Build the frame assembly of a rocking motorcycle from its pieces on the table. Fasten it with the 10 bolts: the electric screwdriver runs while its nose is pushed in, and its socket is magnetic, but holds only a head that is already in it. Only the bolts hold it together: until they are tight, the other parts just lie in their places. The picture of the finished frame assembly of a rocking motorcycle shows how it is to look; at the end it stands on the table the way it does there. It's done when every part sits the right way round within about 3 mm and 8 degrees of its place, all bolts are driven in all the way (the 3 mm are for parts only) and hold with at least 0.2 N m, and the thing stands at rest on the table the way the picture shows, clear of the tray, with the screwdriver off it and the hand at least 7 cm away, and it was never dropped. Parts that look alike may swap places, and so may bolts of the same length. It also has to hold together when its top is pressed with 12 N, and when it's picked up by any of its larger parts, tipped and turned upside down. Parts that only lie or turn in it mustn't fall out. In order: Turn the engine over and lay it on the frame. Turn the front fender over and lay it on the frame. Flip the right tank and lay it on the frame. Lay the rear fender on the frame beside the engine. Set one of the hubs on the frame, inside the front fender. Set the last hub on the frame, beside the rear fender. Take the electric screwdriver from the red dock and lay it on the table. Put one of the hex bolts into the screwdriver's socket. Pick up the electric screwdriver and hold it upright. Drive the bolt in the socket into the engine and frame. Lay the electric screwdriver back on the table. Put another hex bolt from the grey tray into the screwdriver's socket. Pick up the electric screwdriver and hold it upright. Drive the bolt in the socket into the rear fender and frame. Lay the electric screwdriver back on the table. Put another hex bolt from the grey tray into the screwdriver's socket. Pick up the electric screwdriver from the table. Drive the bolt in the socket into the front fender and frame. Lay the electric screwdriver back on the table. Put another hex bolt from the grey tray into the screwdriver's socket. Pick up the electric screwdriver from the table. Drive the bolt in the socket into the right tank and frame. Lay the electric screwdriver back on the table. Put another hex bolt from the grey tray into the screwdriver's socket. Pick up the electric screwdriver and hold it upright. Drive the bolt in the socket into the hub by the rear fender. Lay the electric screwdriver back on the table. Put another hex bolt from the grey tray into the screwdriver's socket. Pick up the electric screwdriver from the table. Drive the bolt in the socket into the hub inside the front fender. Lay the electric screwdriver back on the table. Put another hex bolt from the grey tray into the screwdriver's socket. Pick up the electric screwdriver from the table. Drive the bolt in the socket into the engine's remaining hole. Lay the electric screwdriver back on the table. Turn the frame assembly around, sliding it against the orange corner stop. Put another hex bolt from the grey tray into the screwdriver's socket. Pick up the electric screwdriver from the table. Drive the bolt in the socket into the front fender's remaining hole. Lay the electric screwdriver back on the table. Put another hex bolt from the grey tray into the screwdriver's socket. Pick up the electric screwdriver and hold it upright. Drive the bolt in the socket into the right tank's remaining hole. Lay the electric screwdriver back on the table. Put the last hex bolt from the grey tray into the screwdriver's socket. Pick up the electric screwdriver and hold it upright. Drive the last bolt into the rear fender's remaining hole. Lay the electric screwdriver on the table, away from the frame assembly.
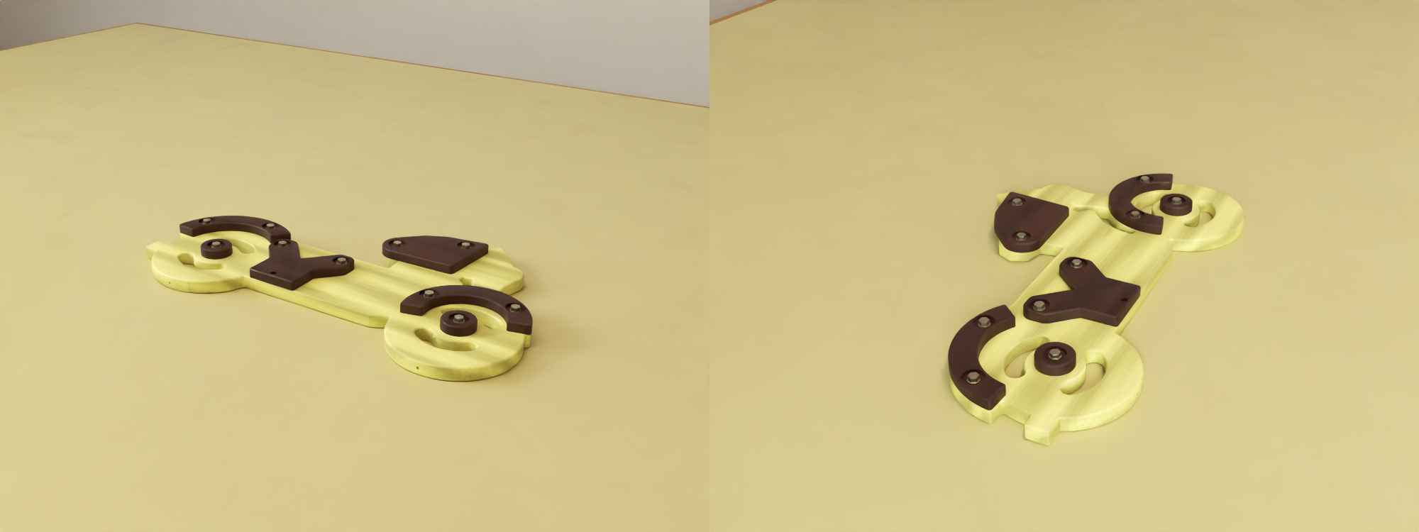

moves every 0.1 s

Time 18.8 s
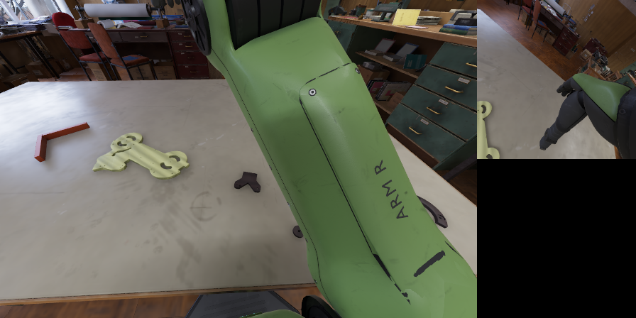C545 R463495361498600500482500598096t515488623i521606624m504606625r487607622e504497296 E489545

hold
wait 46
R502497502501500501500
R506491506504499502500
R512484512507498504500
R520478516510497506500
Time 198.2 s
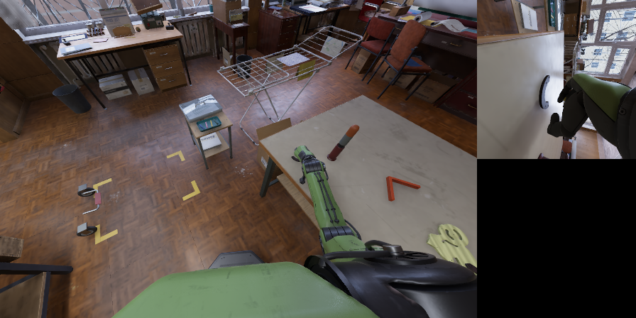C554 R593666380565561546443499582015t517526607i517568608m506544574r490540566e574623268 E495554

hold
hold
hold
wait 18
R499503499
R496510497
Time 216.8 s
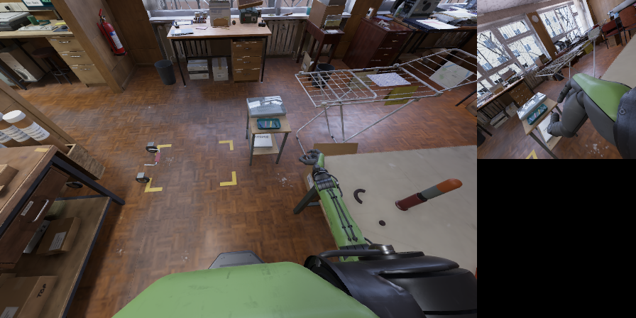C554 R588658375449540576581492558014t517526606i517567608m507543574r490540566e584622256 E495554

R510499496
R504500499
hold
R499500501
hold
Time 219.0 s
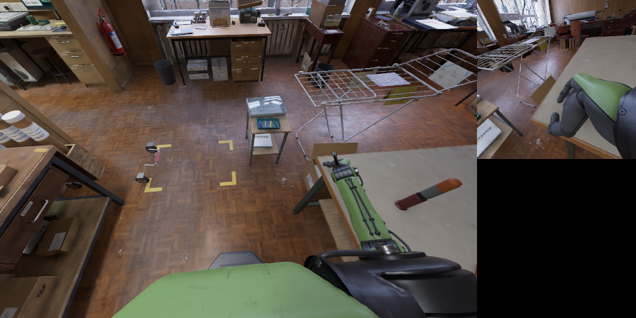C554 R620663366484576563598503521014t517526606i517567608m507543574r490540566e595615259 E495554

R520502484487513499500
R518501483487513499500
R517501483487514500500
R516500483487514500500
R515499482488514500500
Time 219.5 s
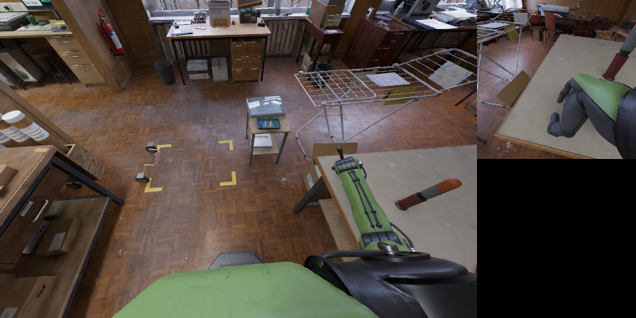C554 R629664357498589546600505496014t517526606i517567608m507543574r490540566e596613263 E495554

R514499481488514501500
R513499480488515501500
R512499479488515501500
R511499478488514501500
R510499478488514502500
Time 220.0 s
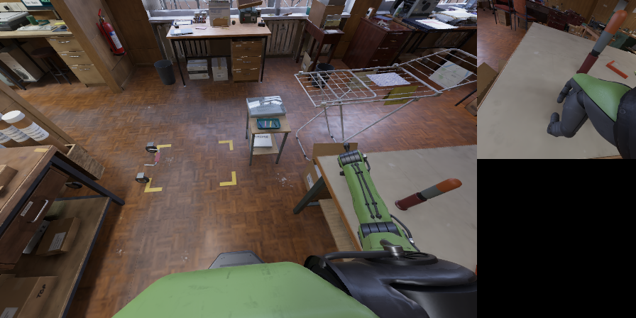C554 R636664346505597526595503469014t517526606i517567608m507543574r490540566e596611268 E495554

R509500476488515502500
R508500475489515502500
R507500474489514501500
R505500473489513501500
R503503476490511501500
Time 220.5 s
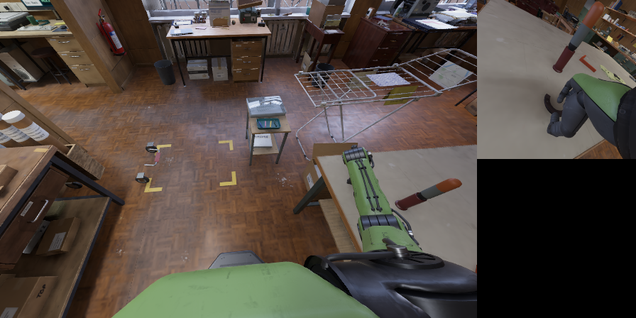C554 R640664333506600505584497446014t517526606i517567608m507543574r490540566e596609273 E495554

R501508481493508502500
R500510487496505501500
hold
R500501498499501500500
hold
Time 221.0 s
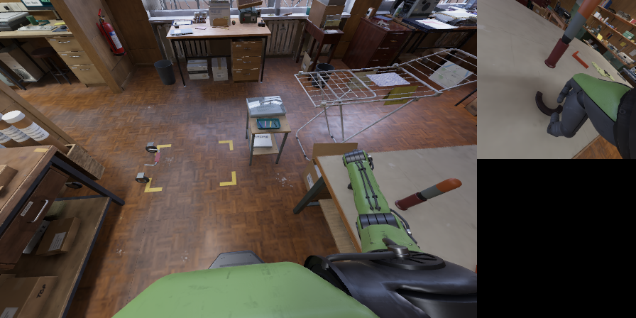C554 R640667328505600499580495441014t517526606i517567608m507543574r490540566e595609274 E495554

R500500500
hold
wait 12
R500500500500500500500
R501504502501500501500
R503508504
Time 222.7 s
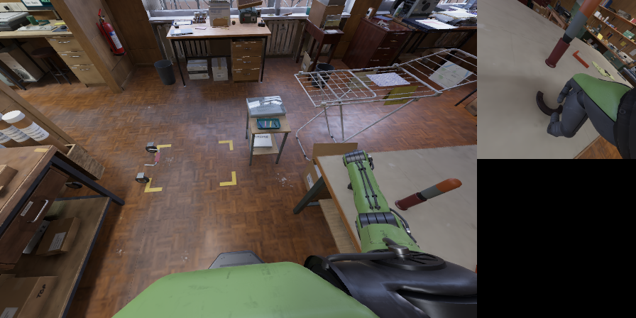C554 R640669329504600499580496441014t517526606i517567608m507543574r490540566e595609274 E495554

R503512505502499502500
R503513505502499502500
R502512503
R501510502501500501500
R499506501
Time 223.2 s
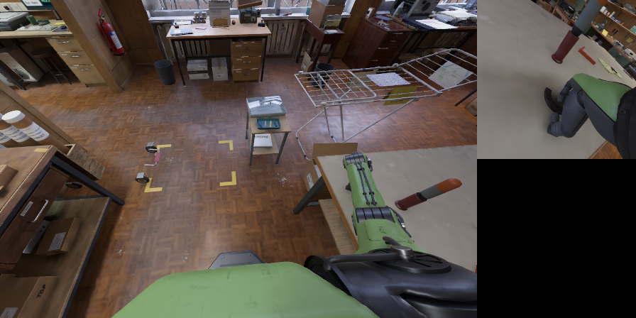C554 R642674330501600502581500441014t517526606i518567608m507543574r490540566e593608278 E495554

hold
hold
Rt500504500i500496500
Rt500502499i500498499
Rt500504499i500496499m500500498r500500498
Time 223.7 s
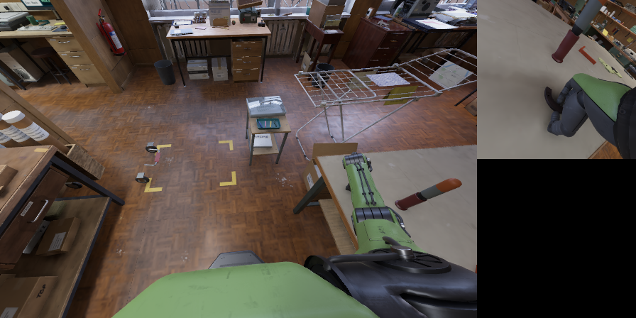C554 R641675330501600502581500441010t517529606i518564607m507543574r490540566e593608278 E495554

Rt501506498i501495498m500500497r500500497
R500500500500500500500m500500497r500500497
Rt501504499i501496499m500500497r500500497
Rt500503499i500496499m500500497r500500497
Rt500504499m500500497r500500497
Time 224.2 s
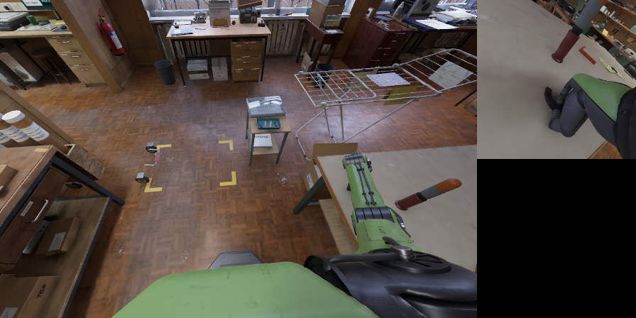C554 R641675330501600502581500441004t518533605i518561607m507543569r490541561e593608278 E495554

Ri501495499m500500497r500500497
Rt500505498m500500497r500501497
Ri501494498m500500497r500501497
Rt500506498m500500497
Rm500501498r500501498
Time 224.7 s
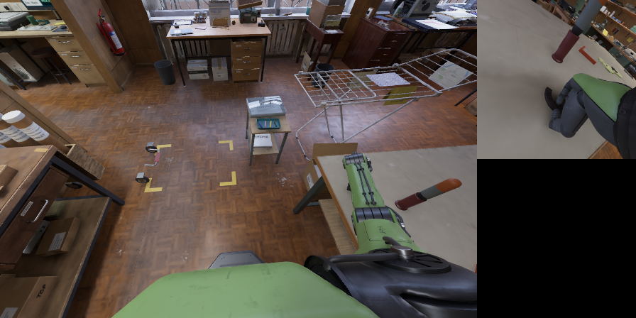C554 R641674330501600502581500441004t518533606i518561607m507543564r490542557e593608278 E495554

Rm500501498
Rm500501499r500501499
Rt501505498m500501499
R500498500r500501500
R500493500499500499500i501495498
R500486500t500504499
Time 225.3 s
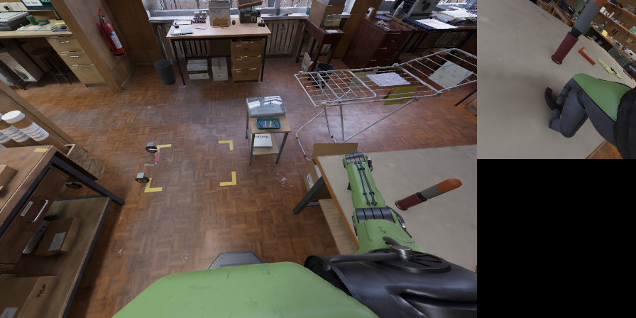C554 R641673330502600501581499441005t518533606i518561608m507545563r490543556e593608277 E495554

R500481500498501499500
R500478500498502499500
R500478500498502499500t500504498
R500485500498502500500
hold
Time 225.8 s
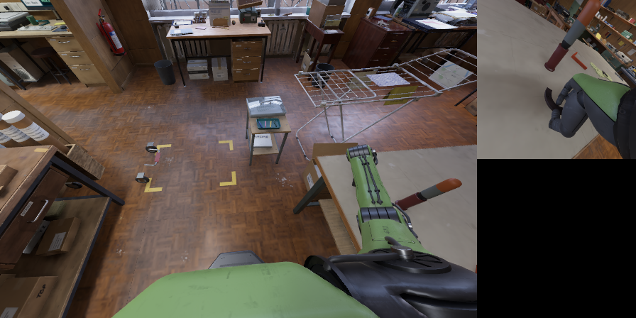C554 R641663330503600498579496439005t518533606i518560608m507545563r490543556e596606277 E495554

R500499500
hold
hold
Rm500500501
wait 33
R499497500
R499495500
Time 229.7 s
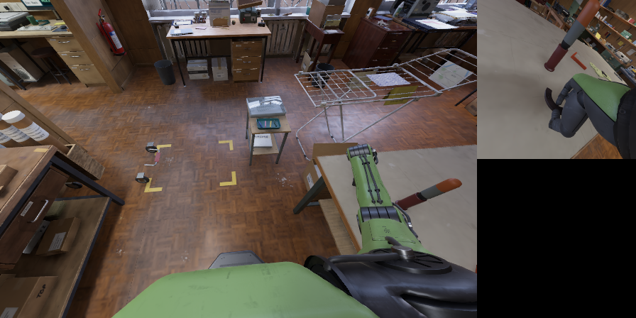C554 R641663330503600498579496439005t518533606i518560608m507545564r490543556e596606277 E495554

hold
R500499499500500500500
hold
hold
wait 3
R499499501 B496500502
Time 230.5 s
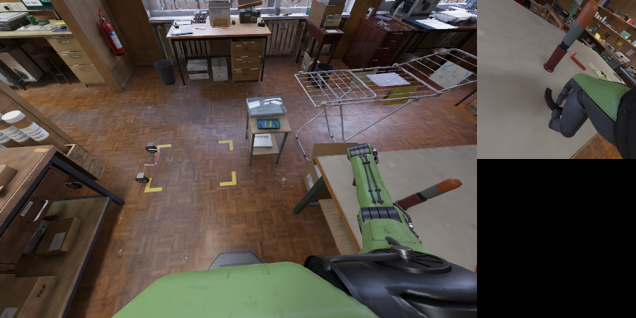C554 R641662330503600497579496439005t518533606i518560608m507545564r490543556e596606277 E495554

R497499502 B489500507
R494498504501498501500 B479500515
R490498506502497501500 B470499522
R488497508502497502500 B460499528
R488498509502497502500 B453499532
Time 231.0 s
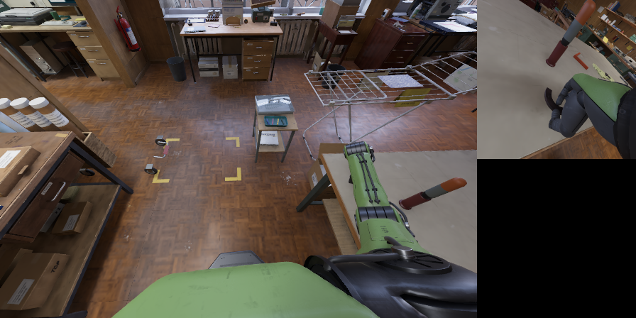C554 R637662334501600499581498442005t518533606i518560608m507545564r490543556e595607279 E495554

R490498508502497502500 B445498536
R490498507502497502500 B439498542
R490498507 B434497545
R492499505501498501500 B431497547
R493499505501498501500 B429497548
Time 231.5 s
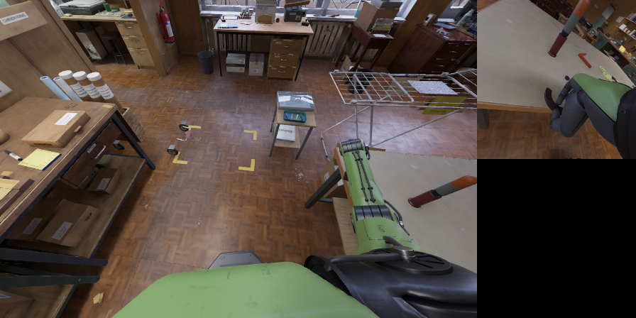C554 R633661337499600502584502445005t518533606i518560608m507545564r490543556e593608279 E495554

B428497548
R498500502 B428497549
B430497548
R501500500 B433497546
R503500499 B439497542
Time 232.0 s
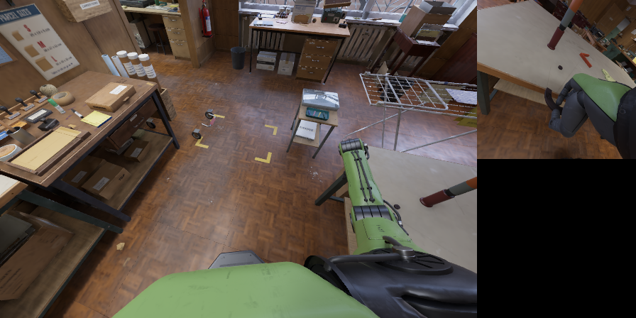C554 R632661338498600502584502446005t518533606i518560608m507545564r490543556e593608281 E495554

R506501498499501499500 B444498538
R508502496499502499500 B450498533
R509501494499503499500 B458498528
R509501493499502499500 B467499522
R510502493498503498500 B476499514
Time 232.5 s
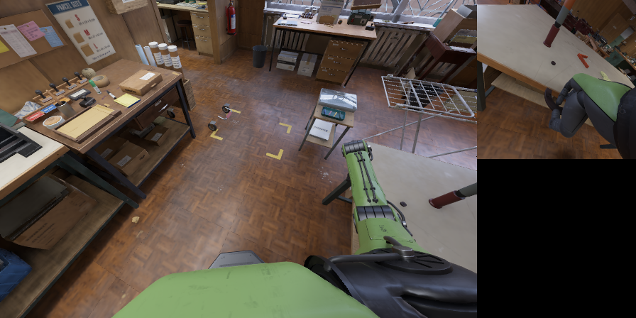C554 R636661335501600500582500443005t518533606i518560608m507545564r490543556e594607280 E495554

R512503492498503498500 B485499509
R512502492498503498500 B494499503
R512502490498503498500 B500499494
R513502489498504498500 B501499485
R515503486498504498500 B500499475
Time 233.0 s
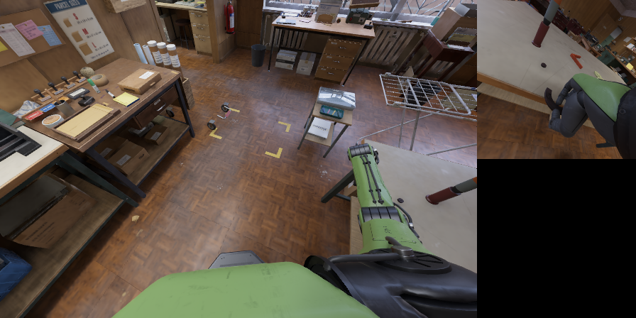C554 R643662329504600497578495438005t518533606i518560608m507545564r490543556e596606277 E495554

R517502484497505498500 B500499464
R519502482497505498500 B500499453
R519502484498505498500 B500499445
R517503484498505498500 B500499438
R516502485498505499500 B500499431
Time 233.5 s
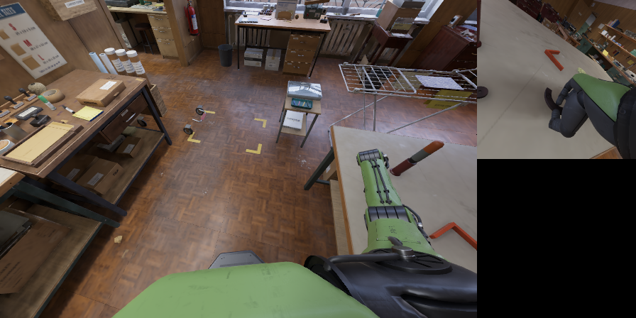C554 R651664322507599492573490432005t518533606i518560608m507545564r490543556e599603277 E495554

R515502486498504499500 B500499426
R513502489499503499500 B500499422
R510502491499503499500 B500499418
R508501492499502500500 B499499417
R506500494499502500500 B499499416
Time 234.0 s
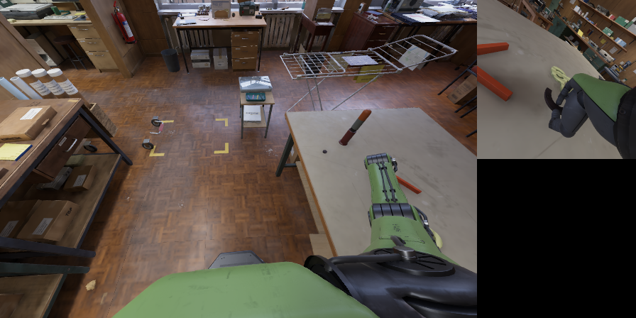C554 R658665316507599489568487428005t518533606i518560608m507545564r490543556e599601281 E495554

B499499418
B499499419
R497499503500499500500 B499499424
R494499505501498500500 B500499428
R491498507501497500500 B500499435
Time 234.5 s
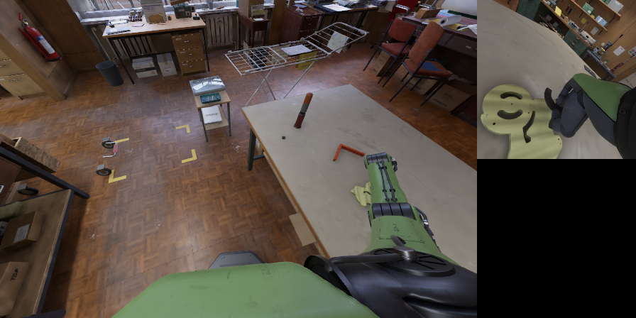C554 R657665317507599489569488428005t518533606i518560608m507545564r490543556e599601281 E495554

R488498509501497500500 B499499443
R485497512502496500500 B499499451
R484497513502496500500 B499499458
R484497514502496501500 B499499469
R483497515502495502500 B499499480
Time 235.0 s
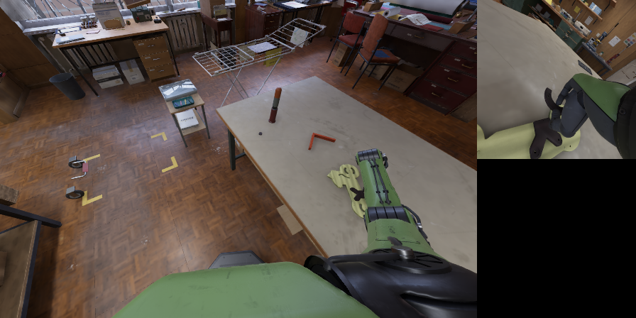C554 R650663323506600493574491433005t518533606i518560608m507545564r490543556e598604278 E495554

R481497517502495502500 B499499490
R481497516502495502500
R484497514502496502500
R490498509502497501500
R495499506
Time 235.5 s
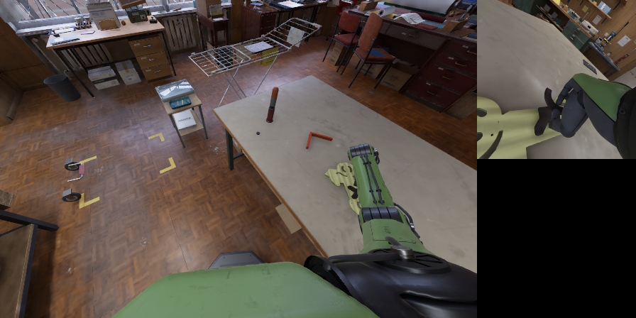C554 R642662330504600497579495439005t518533606i518560608m507545564r490543556e596606277 E495554

R498500502
R499500501500500501500
hold
hold
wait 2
B500500500
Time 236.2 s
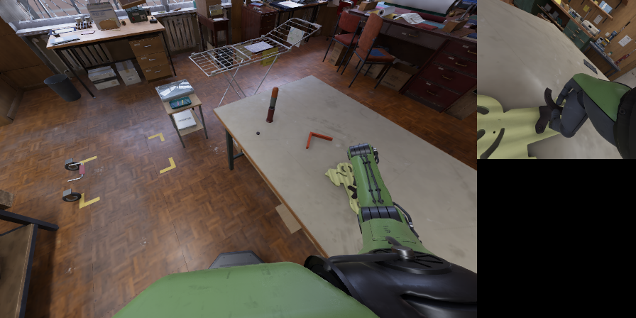C554 R642662330503600497579496439005t518533606i518560608m507545564r490543556e596606278 E495554

hold
hold
R500500503500497501500
R499500508501494501500
R498501513502490502500
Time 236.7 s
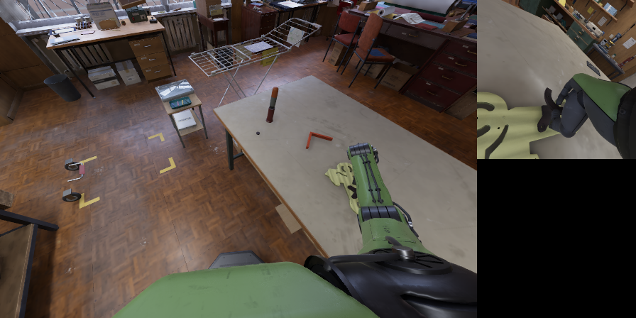C554 R641662333502600499582497443005t518533606i518560608m507545564r490543556e596606278 E495554

R498502517502486503500
R497501519502484503500
R496500521502483502500
R496500522503483502500
R496500521502483501500
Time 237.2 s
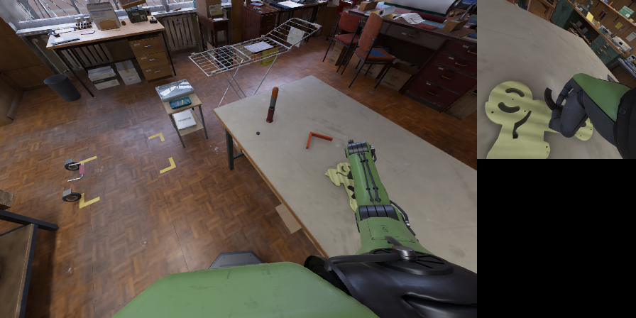C554 R640663343498600502595503470005t518533606i518560608m507545564r490543556e595606279 E495554

R496500521502482501500
R495500521502482500500
R494501521503483500500
R494502520503483499500
R494502519503482499500
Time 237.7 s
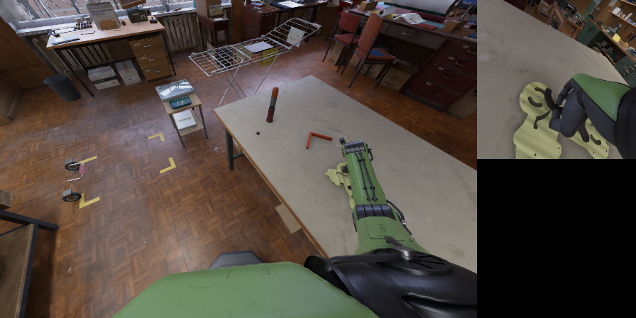C554 R637663353497600504600503501005t518533606i518560608m507545564r490543556e594607279 E495554

R493501519502482498500
R493504518503484498500
R495508517503486499500
R497513511502490499500
R498515506502494500500
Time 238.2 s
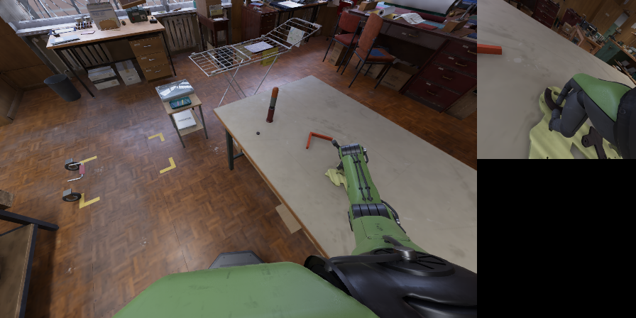C554 R635666361497600507597501525005t518533606i518560608m507545564r490543556e591608280 E495554

R498513501
hold
hold
R500499500500500500500
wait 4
R500500500
hold
hold
hold
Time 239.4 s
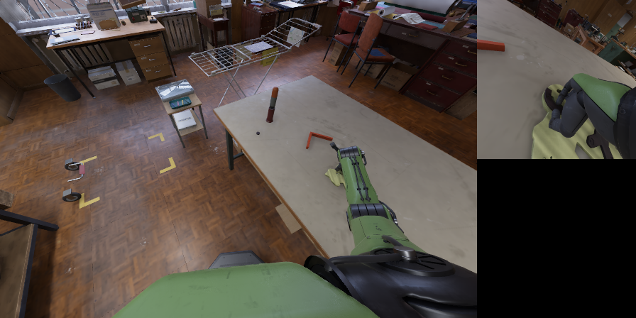C554 R634670361497600508596501527005t518533606i518560608m507545564r490543556e591608280 E495554

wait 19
R500501499501500500500
R500503499502499500500
R500504499502499500500
R500503500502499500500
R499503500
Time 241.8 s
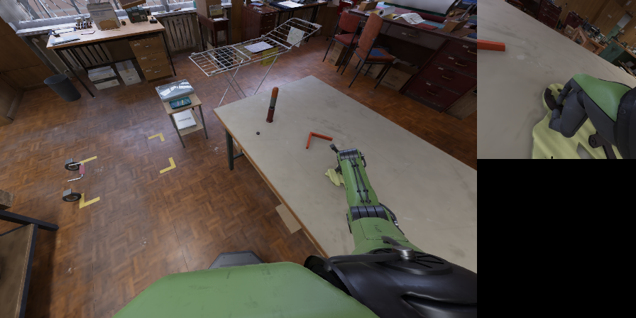C554 R634671361497599511596500528005t518533606i518560608m507545564r490543556e591609279 E495554

R499503500
hold
R500502500
hold
hold
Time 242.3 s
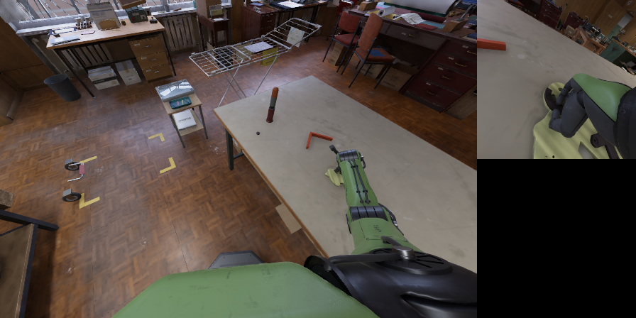C554 R634672361497599511596500528005t518533606i518560607m507545564r490543556e591609279 E495554

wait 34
Rt500506498i501494497r500499501
R500500500t500507497i501493496
Rt500508497i501492496m500500499
Rt501508497r500501499
R500500499t501504498i501496498
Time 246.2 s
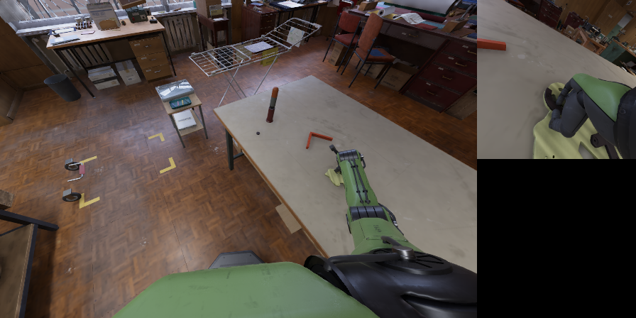C554 R634672361497599511596500528005t518533606i518560607m507545563r490543556e591609279 E495554

Rt501500500i501500500m500500501r500499500
Rt500498500i500502500m500500501r500499501
hold
Rt499498500i499502500
Rm500499504r500499503
Rt499497500i499504500m500499507r500499505
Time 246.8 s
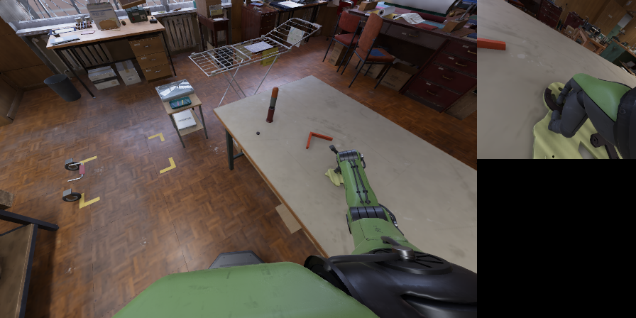C554 R634672361497599511596500528008t518531606i518562608m507545564r490542557e591609279 E495554

Rt500497500m500499507r500498506
Rm500500506r500499505
Rr500499504
R499497500r500500503
R499492500500500499500m500500501
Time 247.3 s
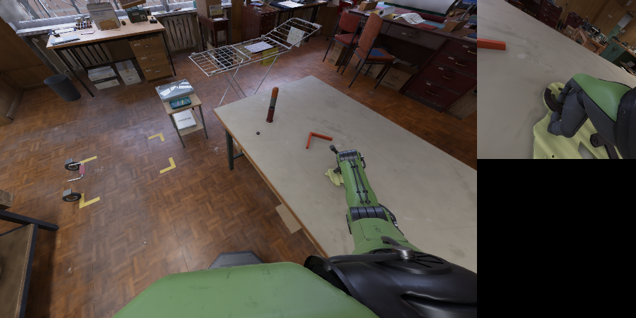C554 R634672361497599511596500528012t517528606i517566608m507544573r490540565e591609279 E495554

R500487500
R500482500500501498500
R500480500499501498500
R500479500499500498500
R500484500499500498500
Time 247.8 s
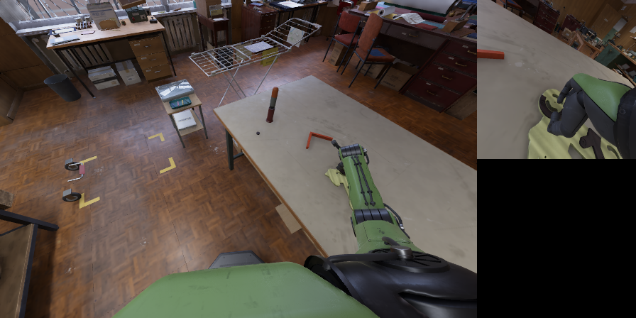C554 R634663361500599510596497528012t517528606i517566608m507544574r490540566e593609277 E495554

hold
R499499500
hold
hold
hold
R500500500
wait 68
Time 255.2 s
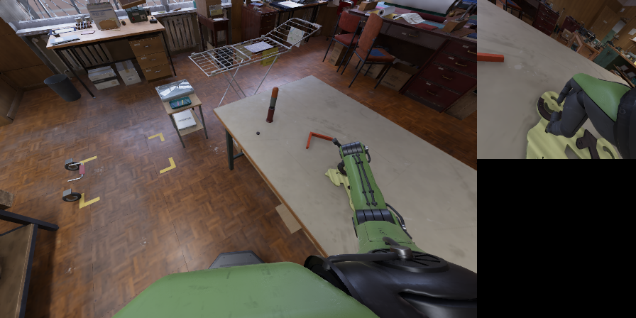C554 R634661361501600510596496528012t517528606i517566608m507544574r490540566e594608276 E495554

B497500501
R498499502 B492500504
R495499503500499501500 B484500509
R493498504500498501500 B477500513
R491498505500497501500 B469500517
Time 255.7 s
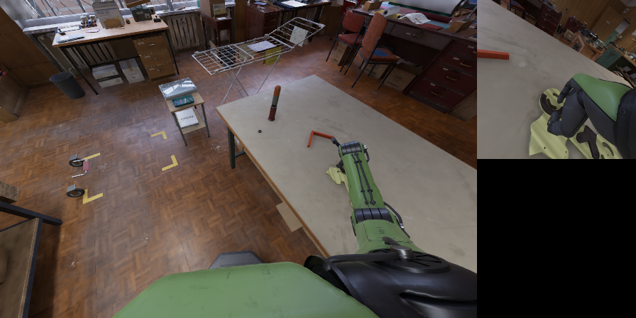C554 R632661362500600509596497529012t517528606i517566608m507544574r490540566e593609277 E495554

R492498506 B463499520
R491499506501498501500 B456499524
R492498506501498501500 B451499526
R493499505500498501500 B445499529
R493499504500498501500 B440498533
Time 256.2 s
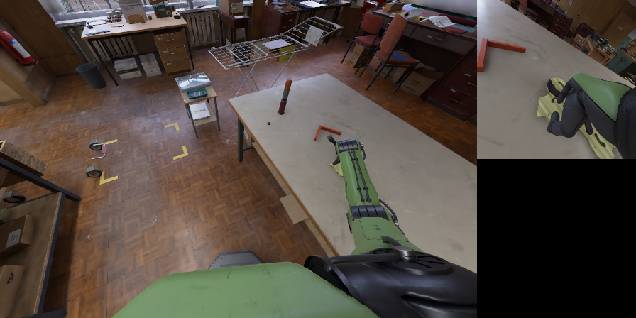C554 R628660365498599510594499533012t517528606i517566608m507544574r490540566e591609279 E495554

R493499504500498501500 B436498535
R493499504 B432498536
R495499503 B429498537
R496499502501499500500 B427497539
R496499502501499500500 B426497540
